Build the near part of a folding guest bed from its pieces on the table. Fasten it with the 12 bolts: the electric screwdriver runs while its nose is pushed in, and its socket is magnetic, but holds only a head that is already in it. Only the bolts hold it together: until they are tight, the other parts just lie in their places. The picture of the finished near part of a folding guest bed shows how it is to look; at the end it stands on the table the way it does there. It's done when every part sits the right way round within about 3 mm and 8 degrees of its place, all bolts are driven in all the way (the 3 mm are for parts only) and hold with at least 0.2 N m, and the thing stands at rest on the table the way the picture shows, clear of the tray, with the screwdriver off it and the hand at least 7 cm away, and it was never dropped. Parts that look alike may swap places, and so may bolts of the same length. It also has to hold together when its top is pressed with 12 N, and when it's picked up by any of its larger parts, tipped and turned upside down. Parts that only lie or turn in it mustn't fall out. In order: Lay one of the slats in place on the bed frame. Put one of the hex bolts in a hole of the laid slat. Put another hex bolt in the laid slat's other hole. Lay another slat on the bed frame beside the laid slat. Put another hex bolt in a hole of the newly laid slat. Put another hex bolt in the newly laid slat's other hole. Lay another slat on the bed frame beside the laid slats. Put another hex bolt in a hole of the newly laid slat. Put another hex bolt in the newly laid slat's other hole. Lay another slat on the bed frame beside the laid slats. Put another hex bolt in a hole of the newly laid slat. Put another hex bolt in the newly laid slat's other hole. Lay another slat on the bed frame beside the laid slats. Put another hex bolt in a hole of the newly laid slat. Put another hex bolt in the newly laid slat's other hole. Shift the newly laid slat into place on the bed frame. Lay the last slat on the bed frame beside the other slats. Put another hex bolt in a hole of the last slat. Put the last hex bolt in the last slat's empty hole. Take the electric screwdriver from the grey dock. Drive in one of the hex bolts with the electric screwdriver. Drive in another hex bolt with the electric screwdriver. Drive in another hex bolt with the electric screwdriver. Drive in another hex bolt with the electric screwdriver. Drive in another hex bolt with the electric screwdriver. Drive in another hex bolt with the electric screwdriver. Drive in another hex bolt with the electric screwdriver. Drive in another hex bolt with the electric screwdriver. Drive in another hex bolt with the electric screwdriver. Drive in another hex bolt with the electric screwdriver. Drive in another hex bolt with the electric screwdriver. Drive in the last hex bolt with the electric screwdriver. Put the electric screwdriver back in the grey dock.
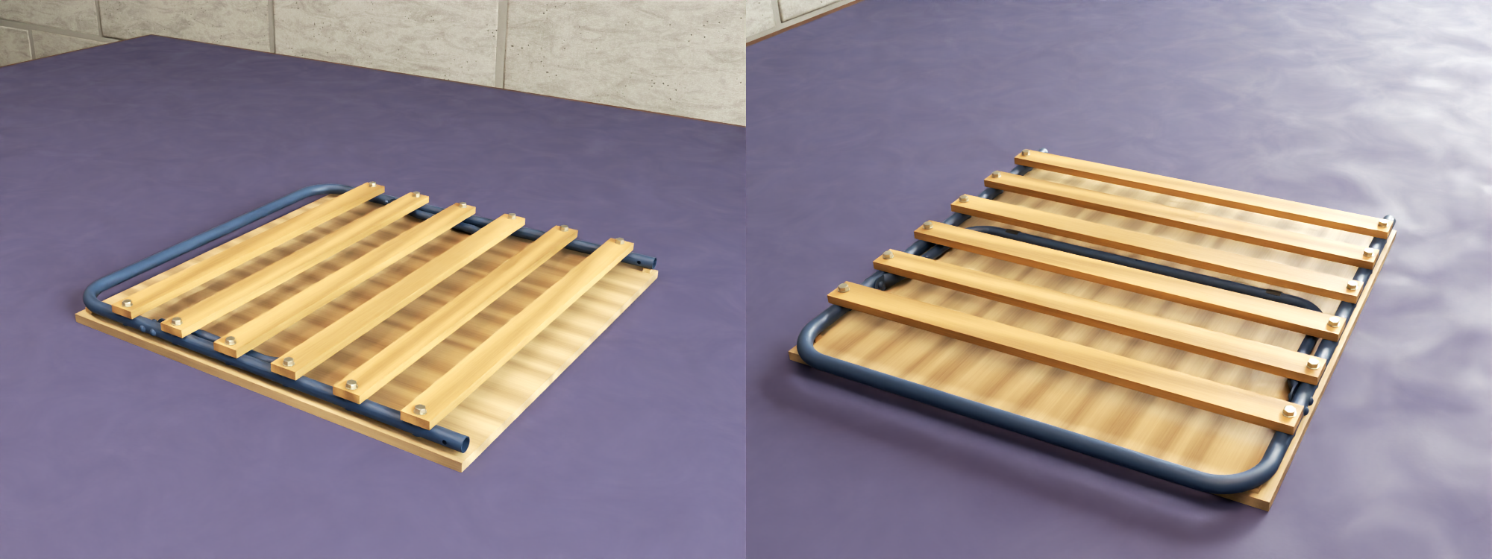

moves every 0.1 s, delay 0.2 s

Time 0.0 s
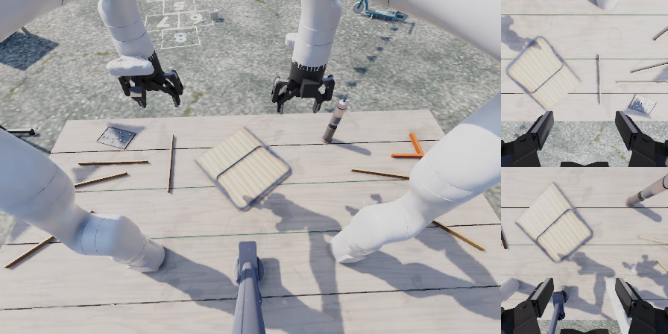C558 R531611359498600501600502506085e581528298 L436615370500600500400500497085e415529293

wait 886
R504502501500502500500 L498501500500498500500
R509506502500504500500 L496501499500494500500
R519512505500509500500 L492503497500487500500
R527519507500514500460 L488505496500480500500
R535524509500518500460 L485507496500474500500
R539526510500520500460 L483507495501471500500
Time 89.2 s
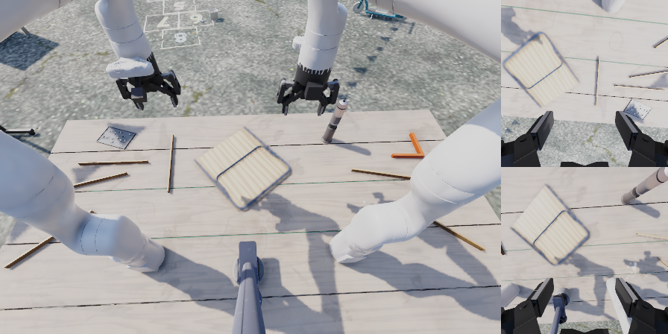C558 R538616361498600501600502494085e581528296 L433616369500600500402500479085e414529292

R543528511500522500460 L482508495501469500500
R544530511500522500480 L481508496500469500460
R543531511501522500500 L481508496500469500460
R543532512501522500500 L481509496500469500460
R543532512501522500500 L480509496500469500460
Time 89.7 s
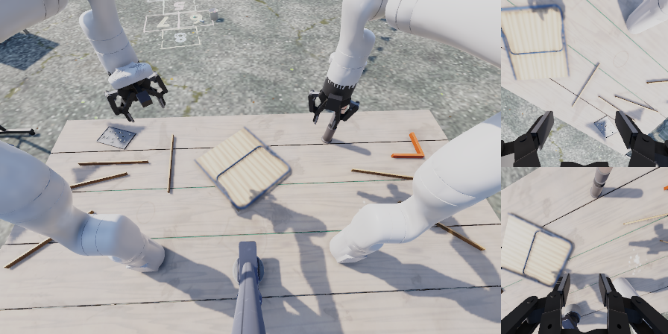C558 R559631367499600501590502457032e582528296 L423620366500600500428500431077e414528288

R543531511500522500500 L479509497500469500460
R543530511500521500500 L480509497501470501475
R544531512500521499500 L481510497500470501500
R544532511501521499500 L481509498500469500500
R543532510501521500500 L480508499500469500500
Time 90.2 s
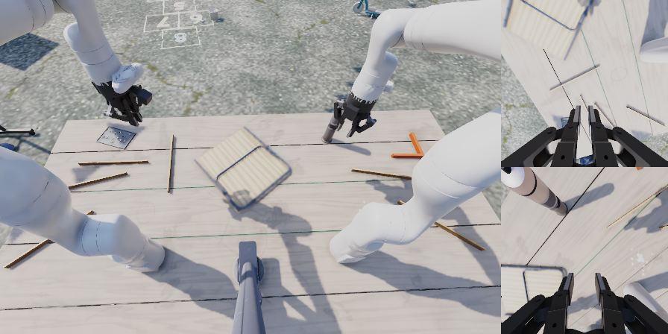C558 R582648374499600501566501425032e585529306 L413625363499600500476500403011e414528287

R543531510501521500500 L480509499500469501500
R542531509500521499500 L479510499500469501500
R541532508500521499500 L480511499500469500500
R540532509501521500500 L480511500500469500500
R540533510501521500500 L481511500500470501500
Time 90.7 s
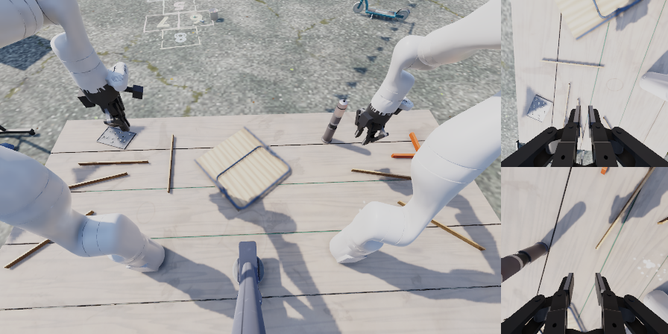C558 R604664379500600501534501406032e591533321 L402630362498600499532500405011e414528289

R540533512501520499500 L481511500500470501500
R538535511500519499500 L480511501500469500500
R535535510501518500500 L478512502500469500500
R530533507501515500500 L478512503500469501500
R524528506501512499500 L479512504500469501500
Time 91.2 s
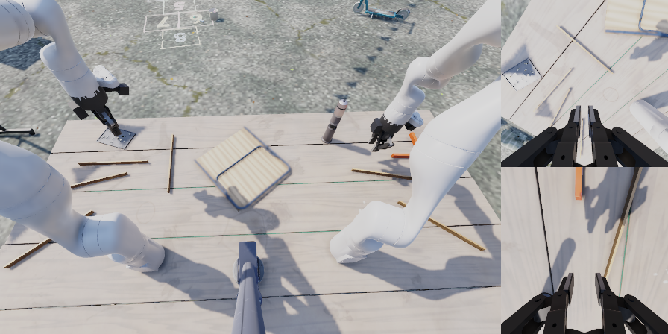C558 R624682385501600501498501400032e603543339 L393637362499600498578499437011e412529294

R515522505500508499500 L479513504500469500500
R508516503 L479512506500469500500
R502509502501501500500 L480514506500469500500
R501504501 L480514507500470501500
L477515508500470501500
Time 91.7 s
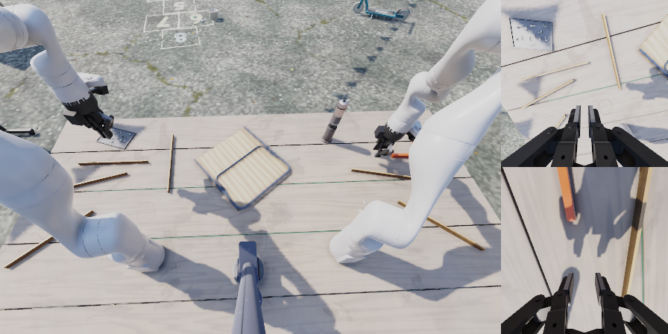C558 R632693387502600501485502401032e609549347 L383643364500600497599500489011e410530303

L476515511500469500500
L476516512500469500500
R499499500 L476517513500469500500
L476519514500469500500
L475521516500469500500
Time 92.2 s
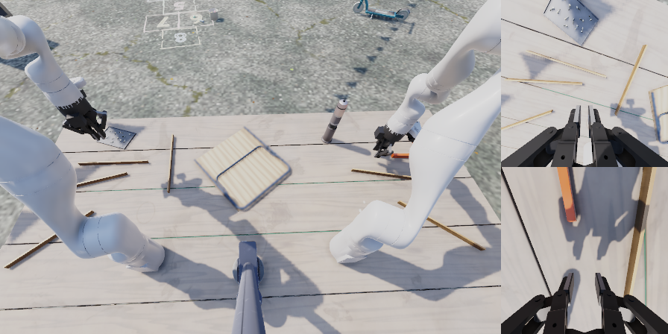C558 R632693387502600502485502401032e609549347 L371652370502600496590500544011e406534316

L476522519500470500500
L475522522500470500500
L473523527500470499500
L470524532500469499500
L470526536500471499500
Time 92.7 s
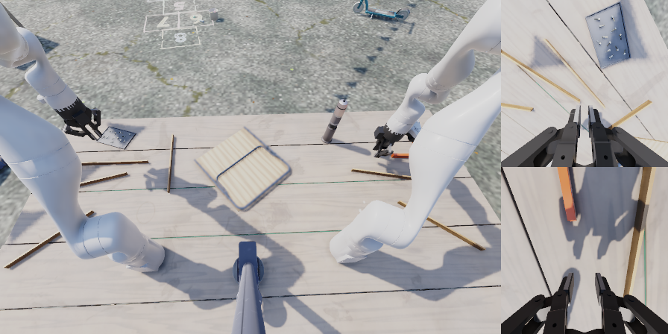C558 R632693387502600502485502401032e609549347 L359663382504600497552500585011e399543334

L473527538500475500500
L475528539500479500500
L477528540500482500500
L478528541501486499500
L481529541501490499500
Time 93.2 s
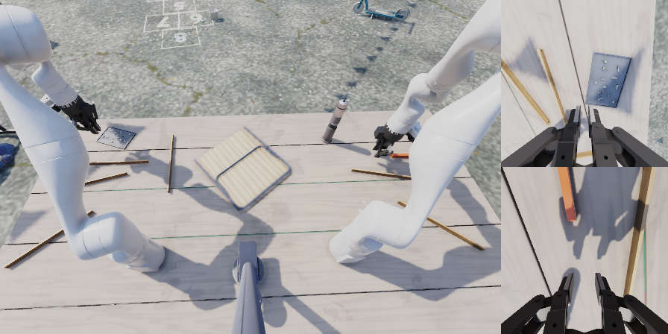C558 R632693387502600502485502401032e609549347 L344677402506600498510501599011e389561355

L483528536501493500500
L488525530501495500500
L492519520
L496514510501499500500
L499509504
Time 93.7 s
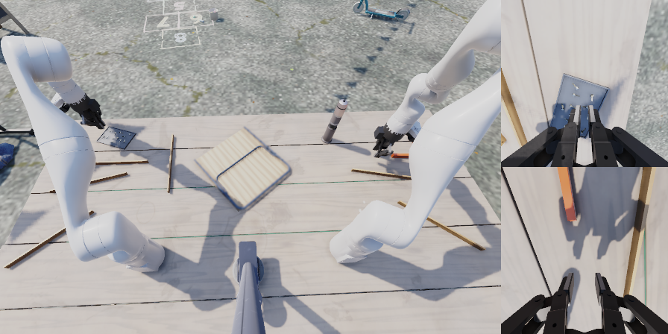C558 R632693387502600502485502401032e609549347 L337690419507600499498501600011e380580367

hold
L500501500
hold
hold
hold
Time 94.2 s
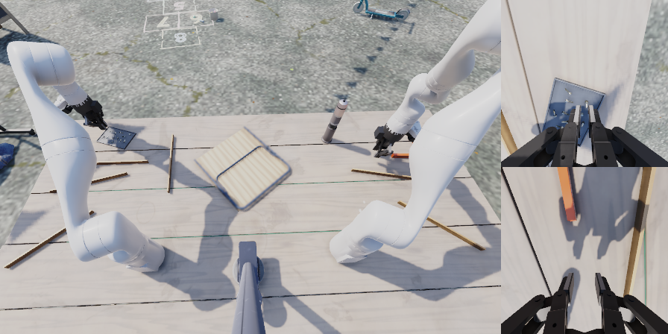C558 R632693387502600502485502401032e609549347 L336693420507600500497500600011e380582368

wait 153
R500500497
R501500491
R501500482
R502499472
R502499468
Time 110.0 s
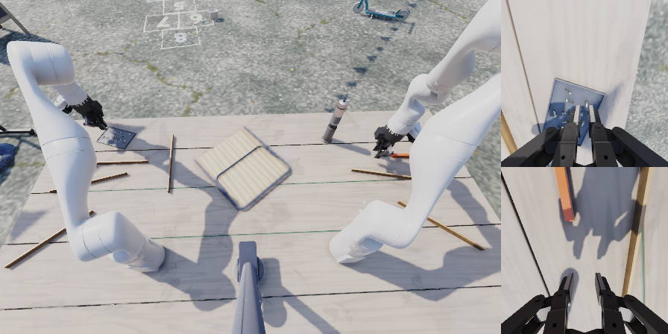C558 R632693384502600502485502401032e610548345 L336693420507600500498500600011e380582367

R501499471
R499500477
R500501482e499497494
R500505487
R500509493
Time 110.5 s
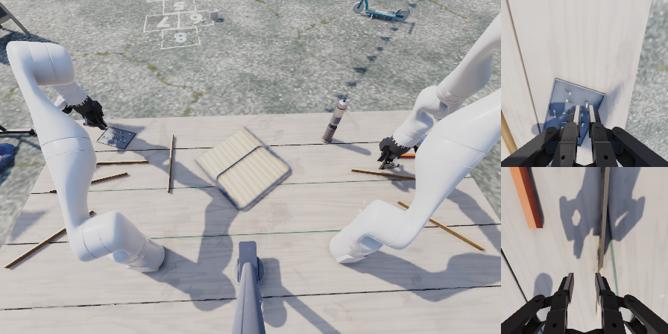C558 R632693370502600502485502401032e611545338 L336693420507600500497500600011e380582367

R500512497
R500512500
R501508503
R501503506
R501500507
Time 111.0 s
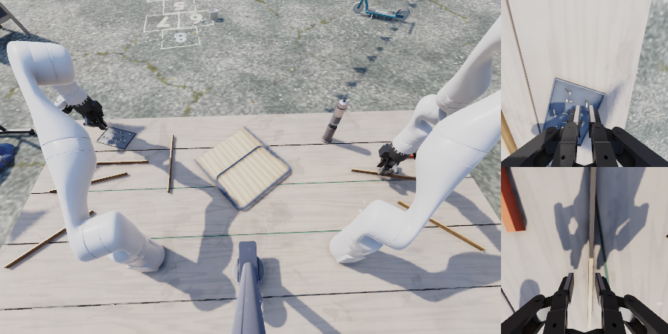C558 R632698368501600502485502401032e614547341 L336693420507600500498500600011e380582368

R501500507
R502500505
R501500503
hold
hold
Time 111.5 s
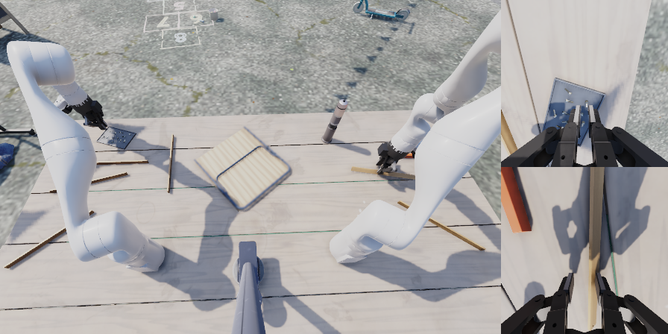C558 R633698371501600502485502401032e613548342 L336693420507600500498500600011e380582367

hold
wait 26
R500500499
R499500496
R499501493
R498502493
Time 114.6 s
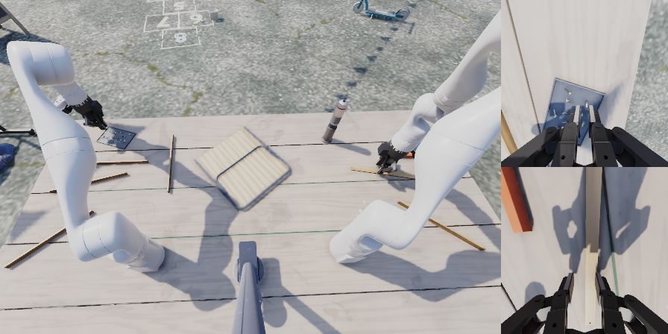C558 R633698370502600502485502401032e613548342 L336693420507600500498500600011e380582368

R498504495
R499505498
R500506499
R500504500
R500502500
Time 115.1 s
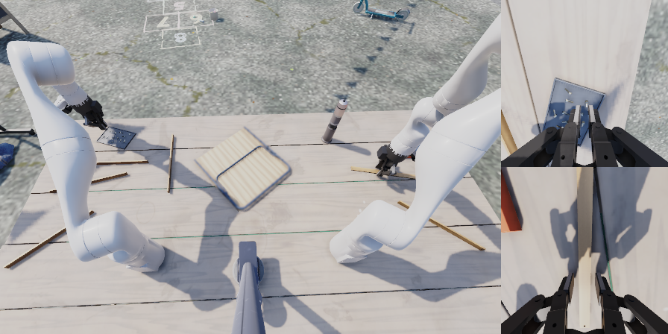C558 R633700368502600502485502401032e615549342 L336693420507600500498500600011e380582368

hold
R500501500500500500477
R500500500
hold
hold
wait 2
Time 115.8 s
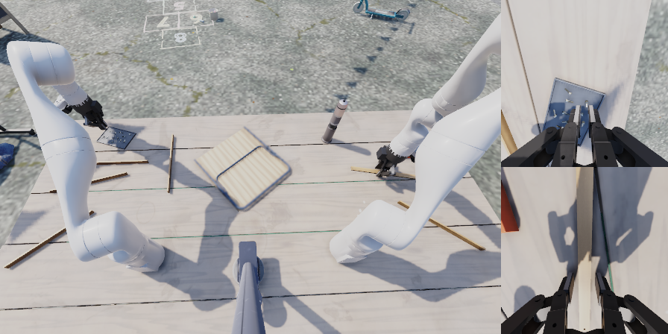C558 R633701368502600502485502401032e615549343 L336693420507600500498500600011e380582368

hold
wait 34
R500499500
R499494500
R495487501
R484482503
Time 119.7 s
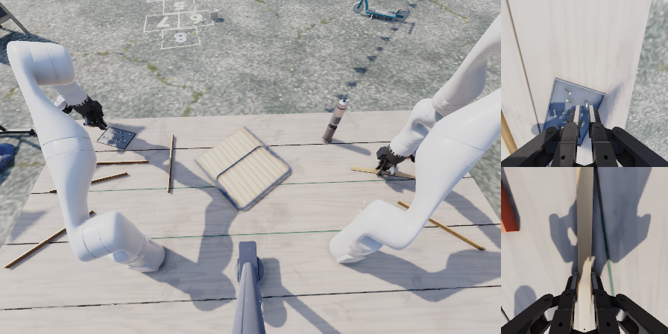C558 R633701368502600502485502401017e615548342 L336693420507600500498500600011e380582368

R471482505499499500500
R457484506499498500500
R450486508500498500500
R446488508500498500500
R446490508500497500500e462492496
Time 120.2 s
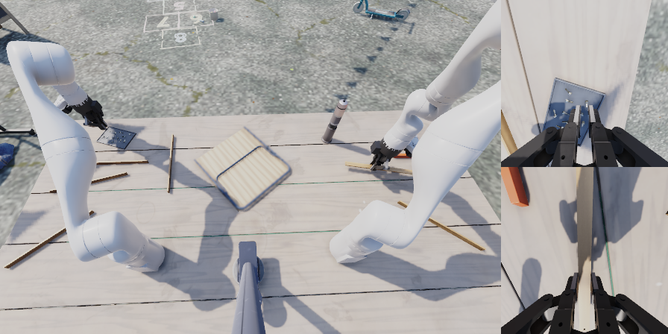C558 R619692370501600501487502401017e600542338 L336693420507600500498500600011e380582368

R447492507500496500500
R448493507500496500500
R447493508500496501500
R446494507500495501500
R446495508500494500500
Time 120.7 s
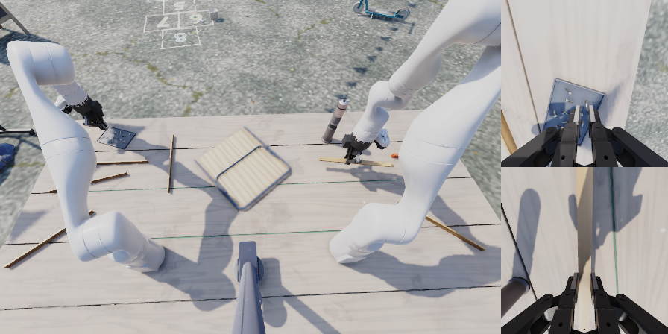C558 R591688374502600502492502400017e583539336 L336693420507600500497500600011e380582367

R446496509500494500500
R446497509500494500500
R446497509500493501500
R446497508500492501500e471505502
R446498508500492500500
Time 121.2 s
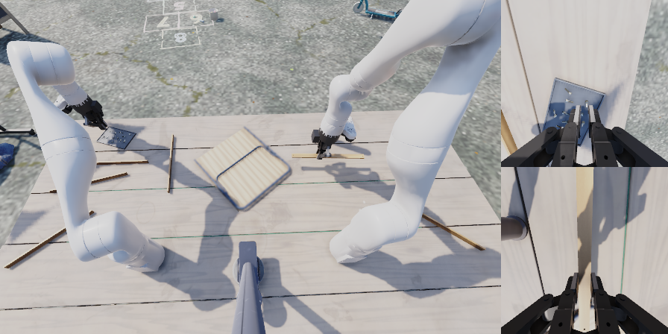C558 R563685378502600502503502400017e569539336 L336693420507600500498500600011e380582367

R446499507500492500500
R445500507500491500500
R445499508500491500500
R446498508500490500500
R448498509501490501500
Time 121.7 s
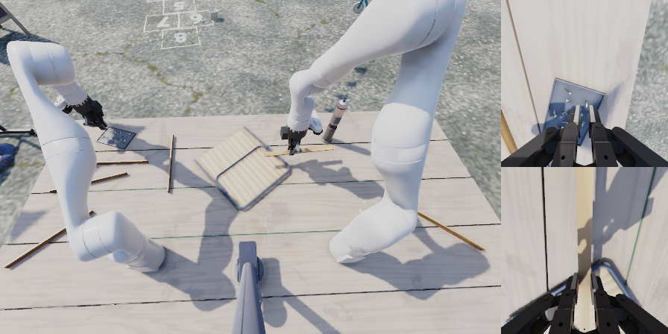C558 R534684382501600502518502402017e554544338 L336693420507600500498500600011e380582368

R448500508500489501500
R447501509500489500500
R446502509500488500500
R445503508500488500500
R447504507500488500500e470521507
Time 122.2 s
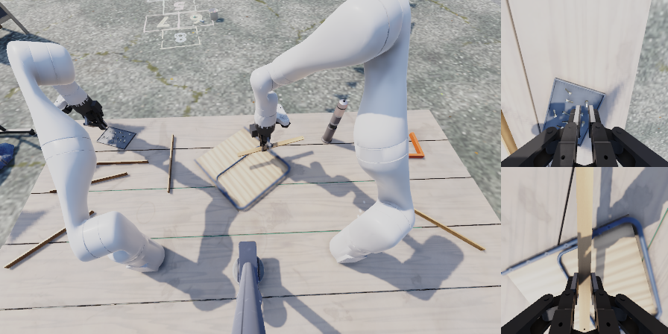C558 R506684386501600502536502407017e541551342 L336693420507600500497500600011e380582368

R447504507500487500500
R448506508501486501500
R450508508501487501500
R454510508500488500500
R462512506500490500500
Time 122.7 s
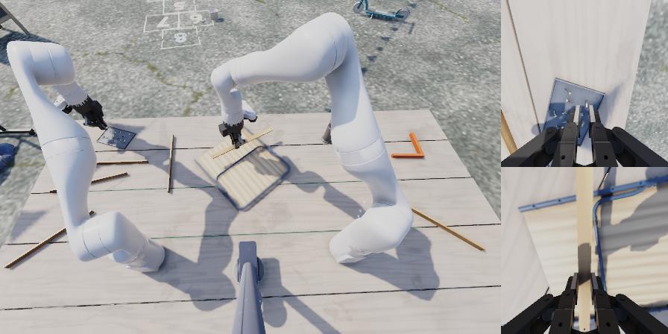C558 R478686390500600502557502418017e526563347 L336693420507600500498500600011e380582368

R472515504500492500500
R485516502
R494513501
R499508500
hold
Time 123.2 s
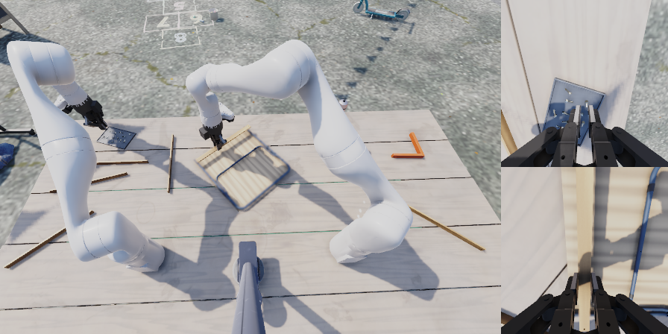C558 R463693392501600502568501427017e518575351 L336693420507600500498500600011e380582367

hold
hold
hold
hold
hold
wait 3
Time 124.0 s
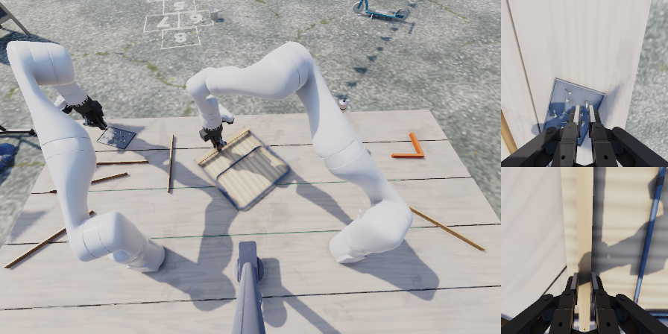C558 R463695392500600502568502426017e518575351 L336693420507600500497500600011e380582368

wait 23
R499502500
R499503500
R499504500
R499504500
R500504500
hold
hold
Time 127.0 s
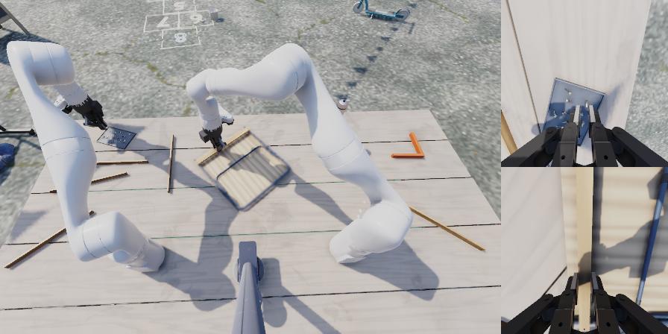C558 R463696392500600502568502426017e517576351 L336693420507600500498500600011e380582368

R500500500
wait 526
R500500500500500500514
R500500500500500500508 L500504501
L499509502
R500494500 L499512502
R501487500 L499511501
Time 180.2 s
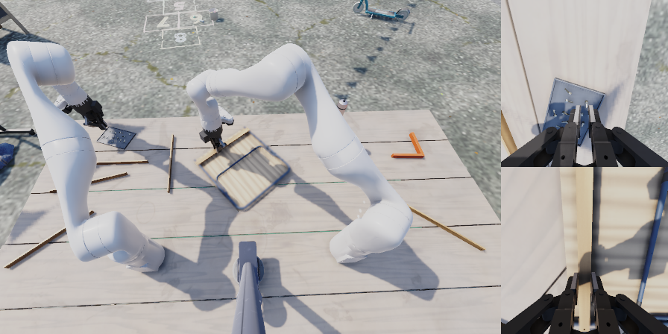C558 R463697392500600502568502426031e517576351 L336694420507600500498500600011e379583368

R509480499 L499509501
R522478497 L500510501500499500500
R536476496 L500510500
R545475495e532465489 L500508501
R552479496 L500505500
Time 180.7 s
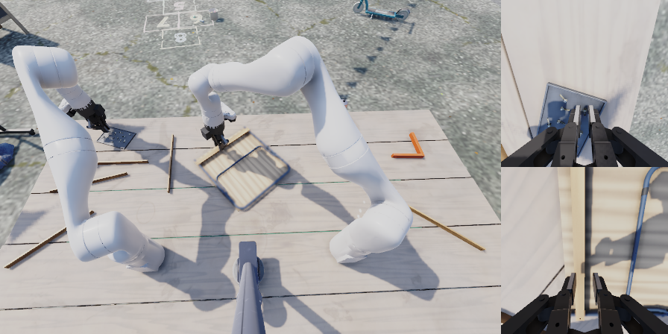C558 R469688391500600503568502427025e524566349 L336699421507600500497500600011e378586369

R554483496 L500503500
R554485495 L500502500
R553486493 L500503500500500500495
R554487493
R554488493
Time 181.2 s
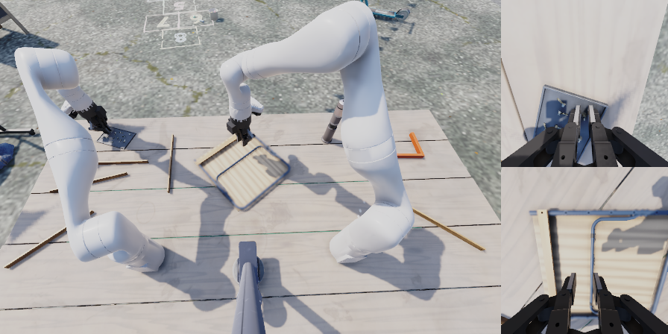C558 R496679389500600503568502427025e543550343 L336701421507600500497500600011e378587370

R553489493
R553490493e530483484 L501503500
R554489493
R553489492
R554490492
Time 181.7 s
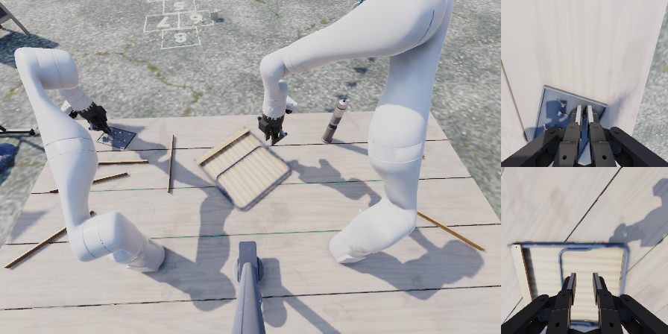C558 R524673385500600503568502427025e561540335 L336701421507600500497500600006e378587370

R553490493
R554490495
R554492494
R555493494
R555494494
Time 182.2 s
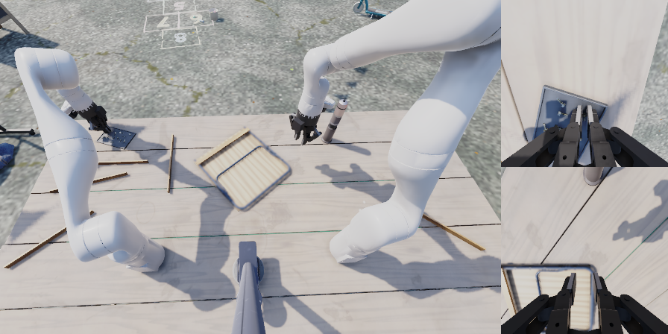C558 R552667381500600503568502427025e575535326 L336701421507600500497500600006e378587370

R554494494500500500500
R553496493e513497489
R552496495
R551498494
R546499495
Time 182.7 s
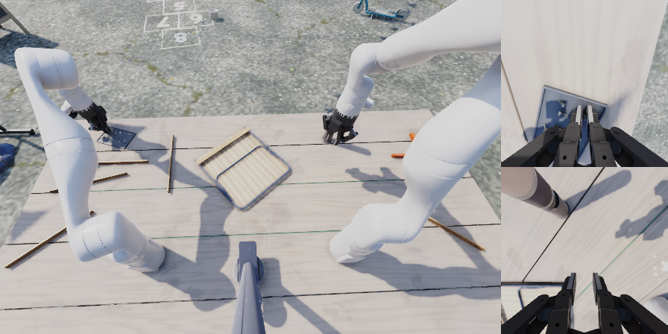C558 R580664378499600503568503427025e584532319 L336701421507600500497500600006e378587370

R537501495
R525503497
R515504498
R507502500
R503501500
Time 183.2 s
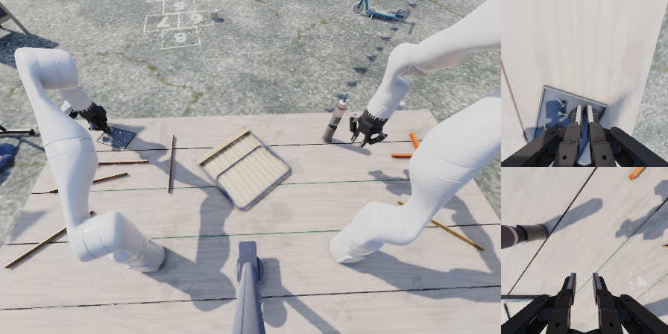C558 R599665376499600503568503427025e589533319 L336701421507600500497500600006e378587370

hold
hold
hold
hold
hold
hold
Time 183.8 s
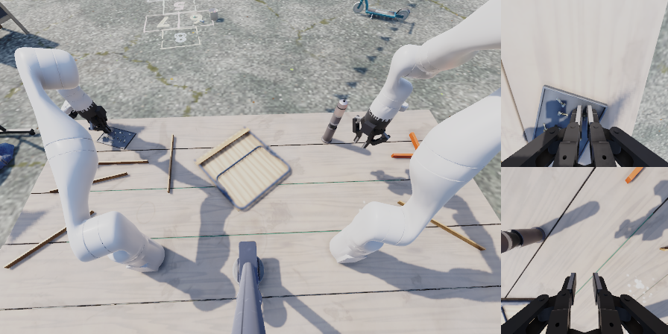C558 R600665376500600502568502427025e589533319 L336701421507600500497500600006e378587370

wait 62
L501502500
L501496499
L503488499
L513479500500499501500
L525474502
L540478501499498502500
L547481499499497504500
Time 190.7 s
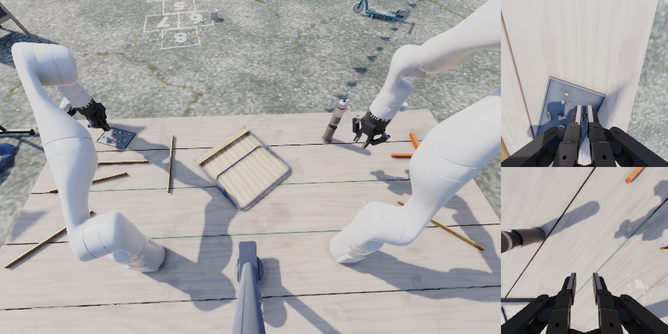C558 R600665376500600502568502427025e589533319 L341694421507600500496500600006e383581368

L554485499500496505500e556473495
L554488496499496507500
L553492492498497508500
L555493492499497509500
L553495489498497511500
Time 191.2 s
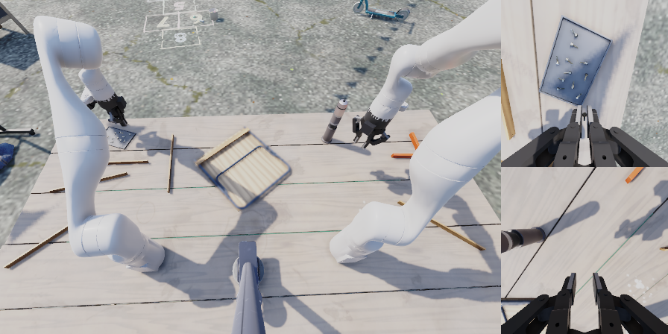C558 R600665376500600502568502427025e589533319 L367687420497600499489500599006e410567365

L553495487498497512500
L552495484497498514500
L552495481497498516500
L552498479496498517500
L551500476496498518500
